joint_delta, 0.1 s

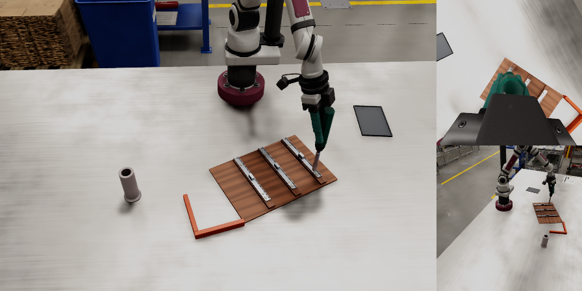R joints -17 23 109 11 40 -64, 405 176 924, 19 27 -94, 81 -59 -1, 27. Camera 1082 -115 1591, -70 2 -72, 3 100 0

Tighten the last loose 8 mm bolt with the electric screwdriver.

R502501499491502504473
